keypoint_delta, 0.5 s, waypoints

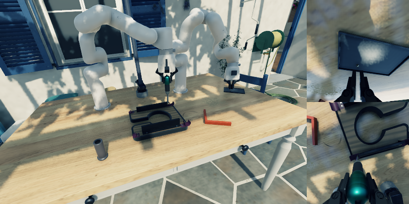R 62 270 819, 0 100 0, -100 0 6, 36. L 586 439 1028, -7 94 -33, 98 0 -21, 8. Camera 487, -4 46 89, 100 8 0

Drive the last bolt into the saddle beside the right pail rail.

R500499500464500502536500498 L499504498506500500497500501
